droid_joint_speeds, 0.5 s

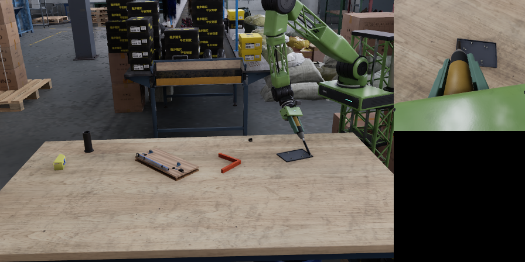R joints -8 51 140 109 49 -35, 576 248 91, 1 73 -69, 94 22 24, 34. Torso joints 698. Base. Camera 1721 1786 845, -34 -87 -37, -93 37 -3

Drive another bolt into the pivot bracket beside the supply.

[0.00, 0.00, 0.00, -0.01, 0.01, 1.01, 0.77, 0.000, 0.000, 0.000, 0.000]
